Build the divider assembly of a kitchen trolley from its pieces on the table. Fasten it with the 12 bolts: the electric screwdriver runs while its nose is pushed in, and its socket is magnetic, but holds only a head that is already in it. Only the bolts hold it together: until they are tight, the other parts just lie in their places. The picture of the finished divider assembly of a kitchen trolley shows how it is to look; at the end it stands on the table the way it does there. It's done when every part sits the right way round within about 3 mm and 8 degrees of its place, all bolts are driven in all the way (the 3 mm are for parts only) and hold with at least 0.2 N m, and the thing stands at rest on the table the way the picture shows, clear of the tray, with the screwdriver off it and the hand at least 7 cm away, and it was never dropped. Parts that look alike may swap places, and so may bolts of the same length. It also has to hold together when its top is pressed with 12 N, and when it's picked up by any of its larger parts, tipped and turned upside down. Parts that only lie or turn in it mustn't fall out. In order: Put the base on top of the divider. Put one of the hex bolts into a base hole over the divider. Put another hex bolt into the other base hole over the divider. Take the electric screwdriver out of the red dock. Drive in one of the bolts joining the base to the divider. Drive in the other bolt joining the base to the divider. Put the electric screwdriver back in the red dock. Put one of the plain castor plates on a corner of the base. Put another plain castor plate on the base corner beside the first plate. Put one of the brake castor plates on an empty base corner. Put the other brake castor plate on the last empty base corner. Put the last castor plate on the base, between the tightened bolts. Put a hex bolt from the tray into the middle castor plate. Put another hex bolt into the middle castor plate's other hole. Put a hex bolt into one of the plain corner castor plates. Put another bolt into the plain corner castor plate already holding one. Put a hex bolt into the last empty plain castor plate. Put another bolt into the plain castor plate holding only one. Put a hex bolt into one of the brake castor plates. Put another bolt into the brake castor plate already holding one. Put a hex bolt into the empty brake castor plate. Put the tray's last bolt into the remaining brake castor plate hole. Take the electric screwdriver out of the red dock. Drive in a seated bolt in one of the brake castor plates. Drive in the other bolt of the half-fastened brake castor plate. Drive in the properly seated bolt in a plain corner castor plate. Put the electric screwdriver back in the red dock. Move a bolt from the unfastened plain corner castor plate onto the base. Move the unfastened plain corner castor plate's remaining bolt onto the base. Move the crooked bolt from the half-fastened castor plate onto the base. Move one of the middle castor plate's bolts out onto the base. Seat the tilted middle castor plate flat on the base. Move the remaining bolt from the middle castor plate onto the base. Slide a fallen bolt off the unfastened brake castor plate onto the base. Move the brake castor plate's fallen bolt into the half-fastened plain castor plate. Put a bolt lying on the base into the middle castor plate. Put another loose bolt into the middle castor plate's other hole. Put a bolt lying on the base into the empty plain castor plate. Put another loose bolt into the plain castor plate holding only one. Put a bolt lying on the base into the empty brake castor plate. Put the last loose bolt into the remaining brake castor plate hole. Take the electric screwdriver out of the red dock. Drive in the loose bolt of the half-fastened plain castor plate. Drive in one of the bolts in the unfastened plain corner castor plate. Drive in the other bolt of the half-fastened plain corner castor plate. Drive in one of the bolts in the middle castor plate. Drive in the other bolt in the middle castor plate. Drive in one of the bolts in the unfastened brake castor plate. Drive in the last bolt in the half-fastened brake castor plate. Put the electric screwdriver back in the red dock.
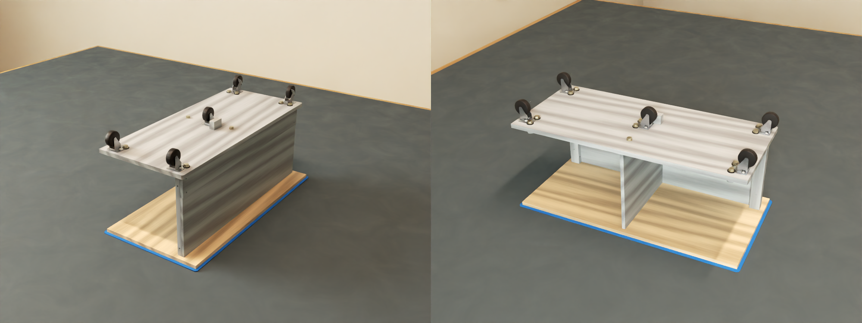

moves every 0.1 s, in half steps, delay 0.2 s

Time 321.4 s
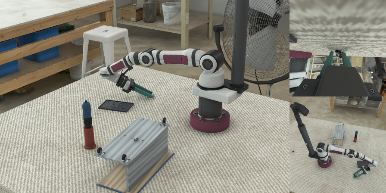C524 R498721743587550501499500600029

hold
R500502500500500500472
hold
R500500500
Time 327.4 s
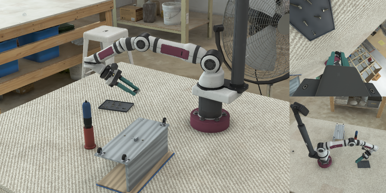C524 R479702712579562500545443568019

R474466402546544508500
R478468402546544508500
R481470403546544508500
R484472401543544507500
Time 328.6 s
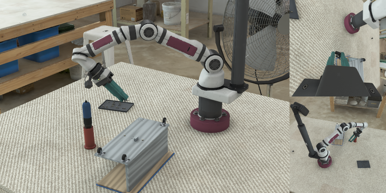C524 R470683649565576501562447442019

R520500410537550500500
R524508417537550500500
R524516426536546498500
R522522439531540498500
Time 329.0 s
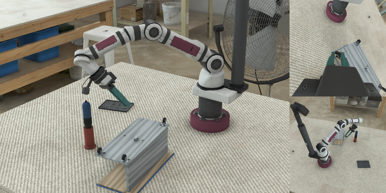C524 R474681629563578500538470413019

R517526453524530498500
R512524468515522498500
R506518483508512498500
R501512495
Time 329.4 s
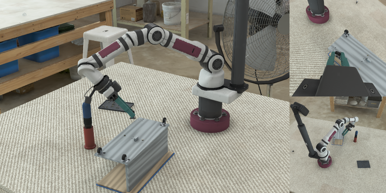C524 R479685616564577500511491401019

hold
R500502500
hold
hold
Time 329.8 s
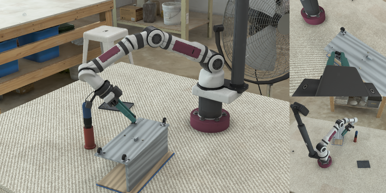C524 R480688614564577499505495400019

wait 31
R500502500
R499506498501498502500
R499508498
R499508498
R500508500
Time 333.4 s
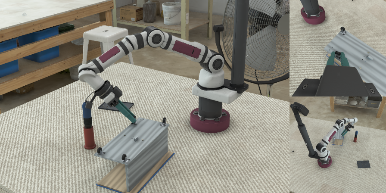C524 R480688613564577500506495400019

R500506500500500500515
R500504500500500500509
hold
hold
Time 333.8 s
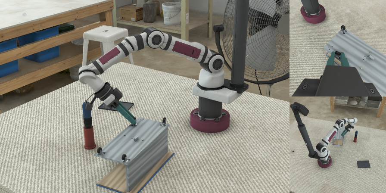C524 R480690613564577500506495400019

R500498500
R500496500
R497492499
R496482500
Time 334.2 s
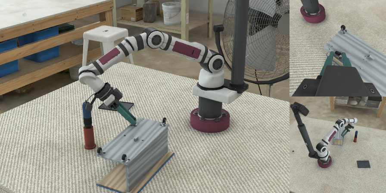C524 R480690613564577500506495400028

R494474501498498501494
R494470501495492503500
R497470502492484507500
R503476505489470513500
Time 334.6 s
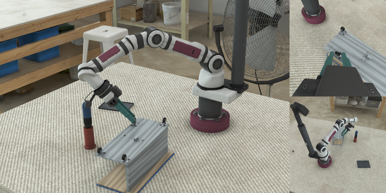C524 R479687613563577500507495400024

R505484509487458517500
R505492509485450522500
R506498506484444525500
R505500504485440527500
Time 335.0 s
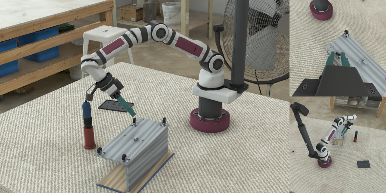C524 R479682615556583506528488405022

R501502502488440528500
R500502500488440528500
R499500498490440527500
R501500497491446524500
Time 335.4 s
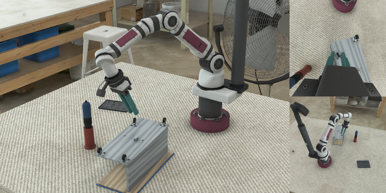C524 R480682616534593516567488427022

R503500494492454518500
R503500494494466513500
R502500496495478507500
R502500499498488504500
